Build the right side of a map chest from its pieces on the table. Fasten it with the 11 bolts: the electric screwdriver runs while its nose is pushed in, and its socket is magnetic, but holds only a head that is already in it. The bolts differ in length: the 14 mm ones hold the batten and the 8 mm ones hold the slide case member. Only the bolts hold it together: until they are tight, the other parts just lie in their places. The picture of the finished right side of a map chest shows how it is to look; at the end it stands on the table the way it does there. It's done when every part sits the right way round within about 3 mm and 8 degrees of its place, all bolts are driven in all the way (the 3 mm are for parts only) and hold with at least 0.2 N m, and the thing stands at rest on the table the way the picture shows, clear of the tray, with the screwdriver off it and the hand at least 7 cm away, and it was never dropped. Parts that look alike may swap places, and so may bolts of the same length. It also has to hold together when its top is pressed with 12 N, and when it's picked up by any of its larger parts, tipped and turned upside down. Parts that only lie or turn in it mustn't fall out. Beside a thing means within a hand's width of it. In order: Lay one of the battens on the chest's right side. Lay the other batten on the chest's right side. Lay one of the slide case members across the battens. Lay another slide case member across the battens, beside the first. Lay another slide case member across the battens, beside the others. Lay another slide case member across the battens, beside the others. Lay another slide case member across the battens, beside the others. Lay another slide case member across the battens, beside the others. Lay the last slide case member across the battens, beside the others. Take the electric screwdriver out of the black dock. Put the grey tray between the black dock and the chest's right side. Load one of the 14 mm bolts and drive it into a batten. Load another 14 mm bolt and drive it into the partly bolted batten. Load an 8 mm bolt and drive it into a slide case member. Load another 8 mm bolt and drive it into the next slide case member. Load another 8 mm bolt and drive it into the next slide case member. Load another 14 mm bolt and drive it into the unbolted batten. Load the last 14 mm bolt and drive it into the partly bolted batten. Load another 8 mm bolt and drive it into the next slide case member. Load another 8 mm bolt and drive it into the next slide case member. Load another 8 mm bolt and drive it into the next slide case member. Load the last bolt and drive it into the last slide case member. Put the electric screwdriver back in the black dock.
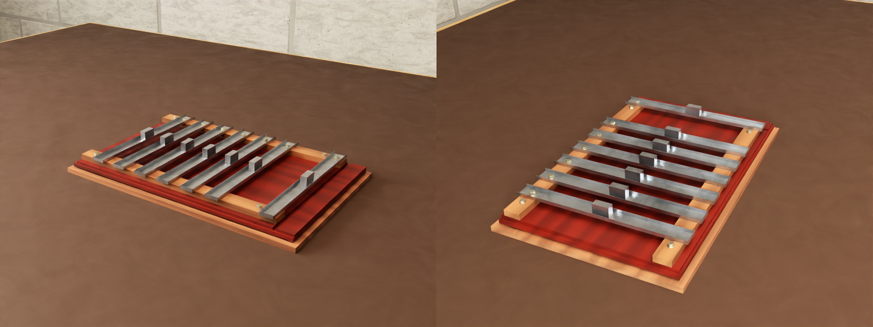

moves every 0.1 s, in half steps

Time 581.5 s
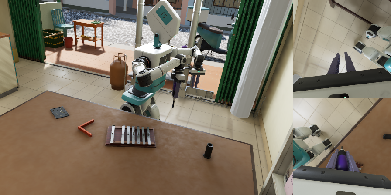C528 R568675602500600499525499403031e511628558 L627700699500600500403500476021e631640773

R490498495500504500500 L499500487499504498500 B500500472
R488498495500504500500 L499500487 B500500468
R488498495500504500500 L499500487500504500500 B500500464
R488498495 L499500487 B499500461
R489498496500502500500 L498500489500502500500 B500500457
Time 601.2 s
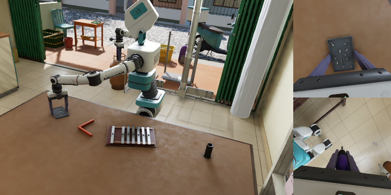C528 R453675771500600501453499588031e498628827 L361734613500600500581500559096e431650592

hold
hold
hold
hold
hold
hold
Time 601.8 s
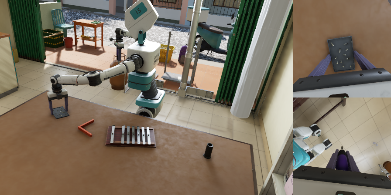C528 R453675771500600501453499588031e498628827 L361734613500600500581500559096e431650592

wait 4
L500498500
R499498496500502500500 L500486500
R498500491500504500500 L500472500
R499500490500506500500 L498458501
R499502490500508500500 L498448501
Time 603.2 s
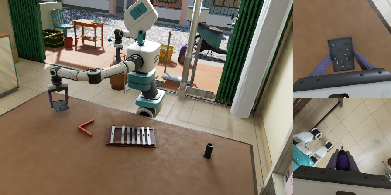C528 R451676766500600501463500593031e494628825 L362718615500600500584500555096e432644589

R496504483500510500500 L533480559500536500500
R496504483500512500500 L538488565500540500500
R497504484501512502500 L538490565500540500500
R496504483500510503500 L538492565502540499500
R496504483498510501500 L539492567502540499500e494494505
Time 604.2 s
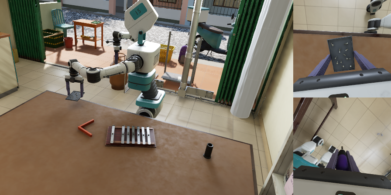C528 R449680756500600501484499599031e485628820 L383715650500600500598500481096e430644592

R496504483498510501500 L542490564500540500500
R497502484500510500500 L541490562500542500500
R497502484500510500500 L540490561500542500500
R497502487500510500500 L541492562502540499500
R498504489500508500500e492492494 L541492565502540499500
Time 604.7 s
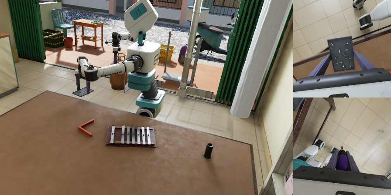C528 R447681752500600500493500600031e482627817 L394714668500600500583500445096e425645599

R498504489498508501500 L541492565500542500500
R498502489498506501500 L539490567500542500500
R498502491500506500500 L539490567500540500500
R498502491500506500500 L536490566500540500500
R498500491500506500500 L535492562502540499500
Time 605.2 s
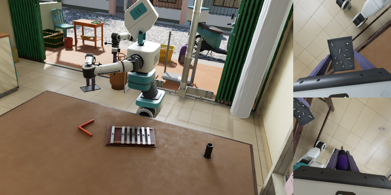C528 R446682749500600500500500600031e480627816 L405713686500600500555500417096e419646612

R499500493500504500500 L534492558502536499500
R499500493500504500500 L531494548501530502500
R499500493 L523494536501522502500
L511494519500512500500
hold
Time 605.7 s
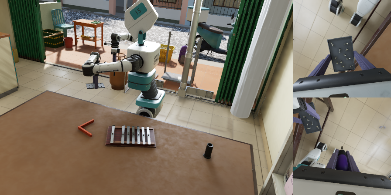C528 R446683747500600500503500600031e478627815 L412713698500600500532500405096e416646622

L500494500
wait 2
B499500500
R503498500500502500500 L501494502 B492500498
R504498502 L503494503500502500500 B479500495
R508496503501502502500 L505492506 B465500493
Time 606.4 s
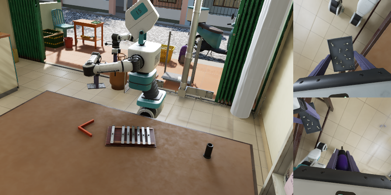C528 R450683747501600500504500600031e483627814 L415713698501600500531500405096e419646622

R510496505 L507490508501502502500 B454500491
R507496505500502503500 L504492507501502502500 B446501489
R505498503 L501492507 B441501487
R505496503500502500500 L502492506500502500500 B439501487
B441501487
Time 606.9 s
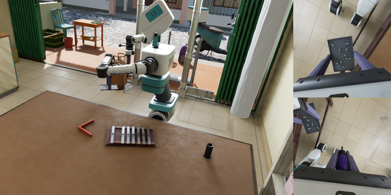C528 R482683742500600500510500599031e518627807 L444713695501600500525500403096e444646619

R501498502 B447501488
R499500498 L499496498 B455500490
R496500498 L497496497500498500500 B466500493
R495498497500498500500 L498496494 B478500495
R492498494500496500500 L496496490500498500500e501492492
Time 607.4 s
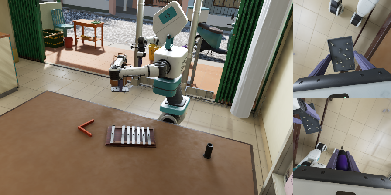C528 R505683736499600500513500599031e543627800 L466712690500600501523501403096e463646614

R492500494 L496496490500498500500 B500500503
R491500492499496498500 L495496488500496500500 B501500509
R492498488 L498494483500496500500 B500500514
R494496487500496500500 L501492480500496500500 B500500519
R492498488501494502500 L500494482500496500500 B500500525
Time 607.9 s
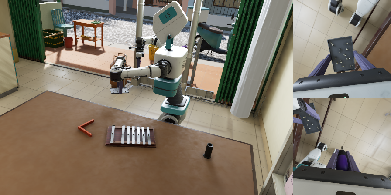C528 R500683730500600500506500600031e535626797 L465713681500600501530501404096e466646606

R491498487500494500500 L498496483499494498500 B499500530
R493498485500496500500 L500494482500494500500 B499500536
R493498485500496500500 L501492480500496500500 B499500541
R493498485500494500500 L501494480500496500500 B500500546
R494498487 L504494483500496500500 B500500550
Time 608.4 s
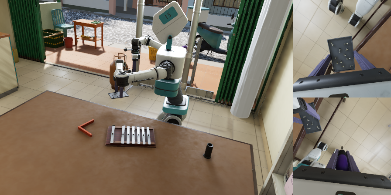C528 R491683715500600500486500599031e515626786 L466713661500600500547500412096e479645586

R495498488500496503500 L503494485500494500500 B500500555
R495496488500496503500 L505494485 B500500559
R497496487500496500500 L505494485500496500500 B500500563
R498498489500496500500 L504494486 B500500567
R498498489500496500500 L505494488500496500500 B500500570
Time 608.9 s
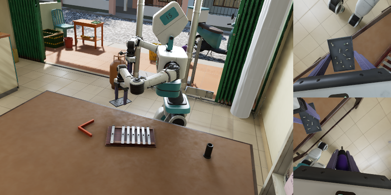C528 R483683692500600500460500592031e489626766 L473713632500600501569500428096e505645563

R499498490 L506494489 B500500573
R501498492500498500500 L506494492498498501500 B500500576
R501498492498496501500 L506494492498498501500 B500500579
R502498493 L506494492500496500500 B500500580
R502498493500498500500 L506494495 B500500582
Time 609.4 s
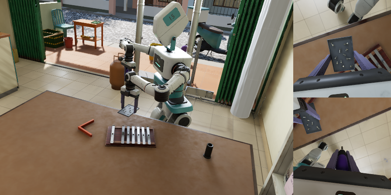C528 R482683662500600500433500574031e466626735 L492713602500600500589500454096e543645547

L505494496 B500500583
R503498497 L505494496 B500500584
R503496497498498501500 L504494499500498500500 B500500585
B500500585
B500500584
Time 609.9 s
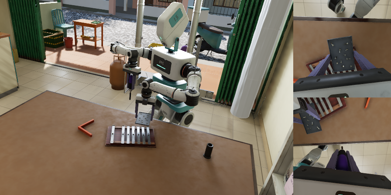C528 R492683632500600500412500548031e452626696 L521713580500600501599500486096e587645543

B500500583
R500498503 B500500583
L498494501 B500500581
R498498504500502500500 L496494501499502498500 B500500579
R497498505 L494492502 B500500577
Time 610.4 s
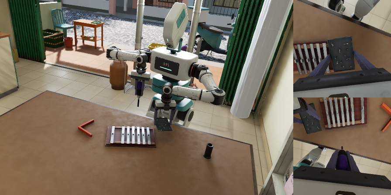C528 R509683609500600500402500519031e452626658 L552713568500600500599500517096e626645554

R497498505500502500500 L494492502500502500500 B500500575
R497498505500502500500 L491494502 B500500572
R494498505500502500500 L490494501500502500500 B500500568
R491498505500502500500 L489494502500504500500 B500500565
R491498508500504500500 L489494502 B500500561
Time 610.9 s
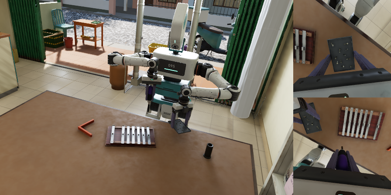C528 R527683595500600500400500494031e459626627 L580713566500600501591500541096e655645571

R492498507 L487494501498504501500 B500500557
R490498506500504500500 L486494499 B500500553
R487498506500504500500 L486494499500504500500 B500500548
R487498506500504500500 L486494499 B500500543
R488498508500504500500 L485494497500504500500 B500500538
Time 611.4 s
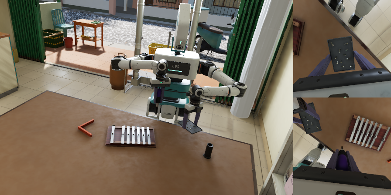C528 R540683589500600500402500478031e468626607 L597713569499600500583500555096e670646587

R487496506500504500500 L483494496499504498500 B500500533
R485496505500504500500 L483494496500506500500 B500500527
R485498505500506500500 L482492497500506500500 B500500522
R485498507 L480494496500504500500 B500500517
R485498507500504500500 L480494496500504500500 B500500511
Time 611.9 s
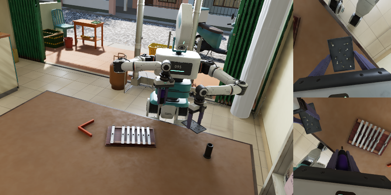C528 R545683587500600500404500472031e472627599 L603713570500600500580500560096e674646595

R484498506500506500500 L482494494500506500500 B500500505
R484498506500506500500 L482494494
R487498506500504500500 L485494497497504500500
R493498504 L490494501
R497498503 L494492500500502500500
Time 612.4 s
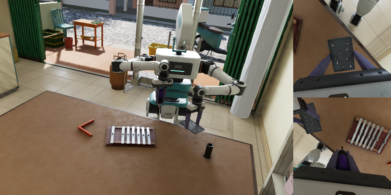C528 R542683588500600500403500475031e469627600 L599713569500600500582500557096e671646593

hold
R498498501 L500494500
hold
hold
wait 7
L497496500
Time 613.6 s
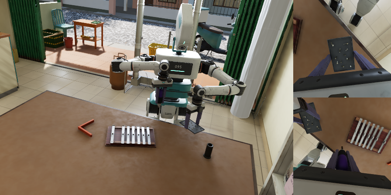C528 R542683588500600500403500475031e469627600 L599713569500600500582500557096e671646593

R503498500 L489504491
R504498499500498500500 L480516483500498500500
R504498499 L472522477
R504498499500498500500 L469524477500498500500
L473518481498498501500
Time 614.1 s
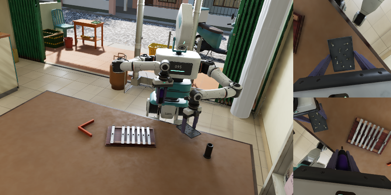C528 R543683587500600500403500474031e470627600 L593719564500600501581500558096e664649590

R503498500499498498500 L481512487498498501500
L491504492
hold
hold
hold
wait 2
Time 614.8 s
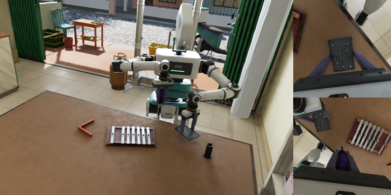C528 R544683587500600500404500473031e470627600 L591721562499600500581500559096e662650590

L500500500
L498512501
L498522501
L497526500
L497526500500498500500
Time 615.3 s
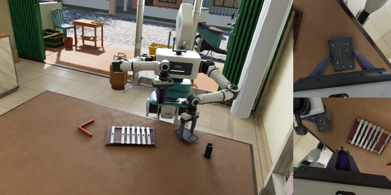C528 R544683587500600500404500473031e470627600 L591728562500600500581500559096e661653590

L497526500
L497520500
L500512500
L500506500
L500504500
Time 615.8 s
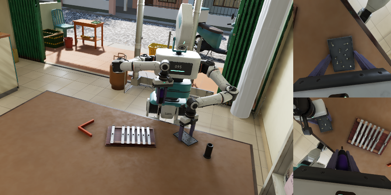C528 R544683587500600500404500473031e470627600 L591733562500600500581500559096e660656590

L498502501
hold
R500498500
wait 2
L500502500500500500514
L500502500500500500512
hold
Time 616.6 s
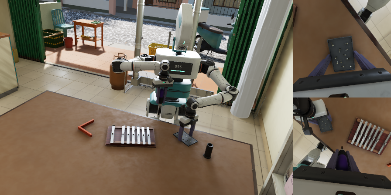C528 R544683587500600500404500473031e470627600 L591734562499600500581500559101e660656590

hold
L501502502
hold
hold
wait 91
L500492500
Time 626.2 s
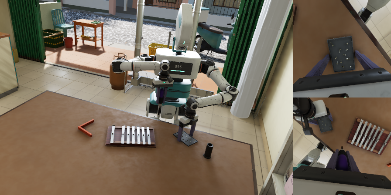C528 R544683587500600500404500473031e470627600 L591734562499600500581500559108e660656590

L501476502
L498466504500512500486
L494468508500534500500
L492480509500554500467
L491494514500566500500
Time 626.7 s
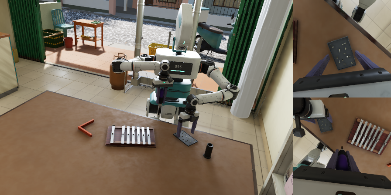C528 R544683587500600500404500473031e470627600 L590727564499600500592500539108e660653590

L489502515500570500460
L488504516500572500467
L489504518502574499468
L489506518500574500500
L489504515500572500482
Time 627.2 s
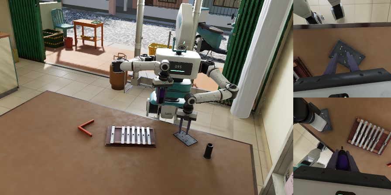C528 R544683587500600500404500473031e470627600 L587728568500600501596500471036e659651589

L491504514500568500500
L491504514500560500491
L494504511500548500500
L497502505500532500500
hold
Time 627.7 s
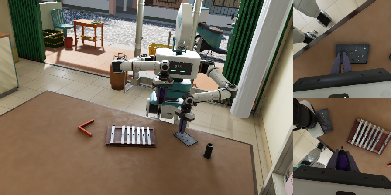C528 R544683587500600500404500473031e470627600 L585729571500600501570500428009e657651588

L500500500500502500500
hold
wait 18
L501500502
L507502508
L510508512
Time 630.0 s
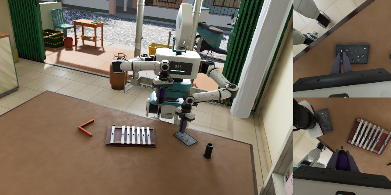C528 R544683587500600500404500473031e470627600 L585729572500600501569500428009e658651588

L509514511
L505516506
L501512502
L500510500
L500508500
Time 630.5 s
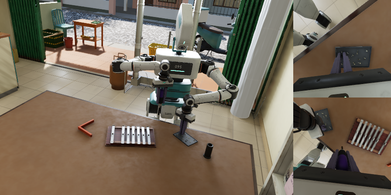C528 R544683587500600500404500473031e470627600 L587733573500600501569500428009e659652589

L500508500
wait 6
L500502500
L500500500500498500497
hold
L500500500500500500500
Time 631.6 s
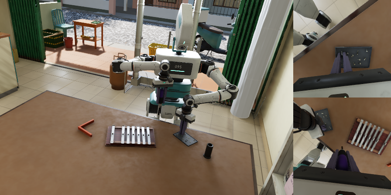C528 R544683587500600500404500473031e470627600 L587733573500600501570500428009e659653589

hold
hold
L500500500500500500497
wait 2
L500500500500500500508
hold
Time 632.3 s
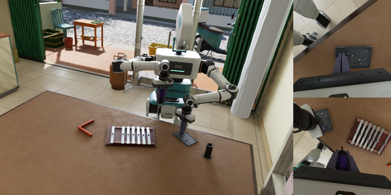C528 R544683587500600500404500473031e470627600 L587733573500600501569500428002e659653589

hold
hold
hold
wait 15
R503498495 L500486500500500500490
R507498486500504494500 L498464501
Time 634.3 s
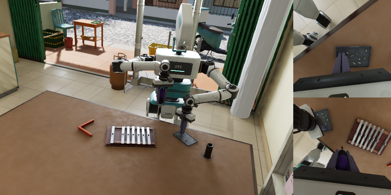C528 R544683587501600500404501473031e470627600 L587731573500600501569500428002e659652589

R513498481499508487500 L496450498501488504500
R516496476500510482500 L493448495502468511500
R519496470500510482500 L493460492504450517500
R522496468501512480500 L492480491507440523500
R524498466502512477500 L491494489509436526500
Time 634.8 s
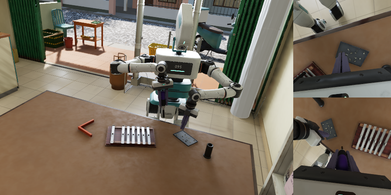C528 R549682579518598500403518484031e467631601 L585721571485599501591515461002e666650591

R524496463502512475500 L491496489511436525500
R523494462502512475500 L491496489515436524500
R523494462503514476500 L491498489519436525500
R524496463503512479500 L491498489522438526500
R525500468503510479500 L489496491524438524500
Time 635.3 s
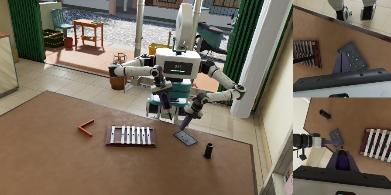C528 R555681570538593499407537494031e464636603 L582720569464593502592536518002e675656598

R523504472504510480500 L491494489527440525500
R520508477504508483500 L492494491531442526500
R518512484501506489500 L494494490535442525500
R515516493500504494500 L492494488537444524500e521512521
R511516498 L492492488537446524500
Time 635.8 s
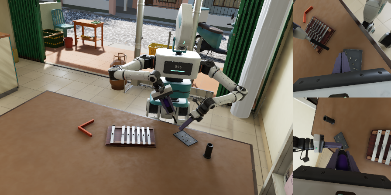C528 R560685564549587499413549501031e464642603 L580719565440580502552537577002e682661605

R510514499 L494492490539448524500
R508512501 L492492491542452524500
R507510502 L492494491545456524500
R506508500 L494494490540460521500
R503508500 L495494491533468516500
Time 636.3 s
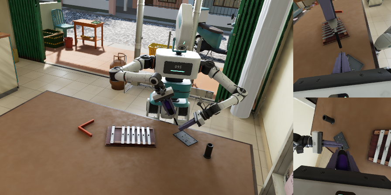C528 R563688564549587499413549501031e465643602 L578717562424565501508507599002e685665610

L496496495522480510500
R500500500 L499498498510492505500
hold
hold
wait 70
R502500499
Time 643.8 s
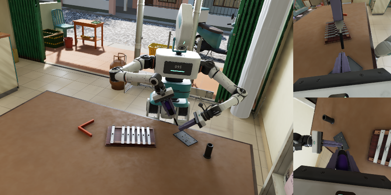C528 R563689564549587499413549501031e466644602 L578716562422562501502500600002e686666611

R502502496
R503504492
R503506492
R505506493
R503506495
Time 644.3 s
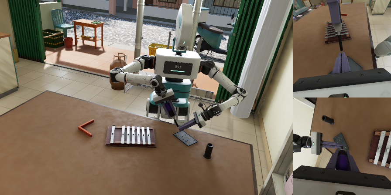C528 R564690562549587499413549501031e467644601 L578716562422562501502500600002e686666611

R503504497494490500500
R503502497483472499500
R502500499476458500500
R498500501473454500500
R498500504473452500500
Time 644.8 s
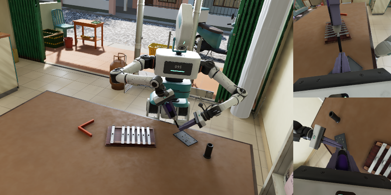C528 R564691562550587499417547470031e467646601 L578716562422562501502500600002e686666611

R500500506473452500500e498498501
R502498506473454500500
R505496503473454500500
R506496500472452501500
R503498497472452501500
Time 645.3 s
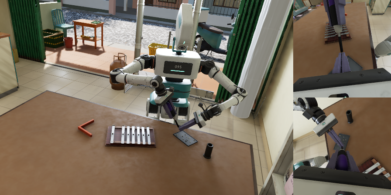C528 R565691563550587499441533426031e467646601 L578716562422562501502500600002e686666611

R499500496473454500500
R496500495474454501500
R497502497477462501500
R501502502489480499500
R501500504506508500500
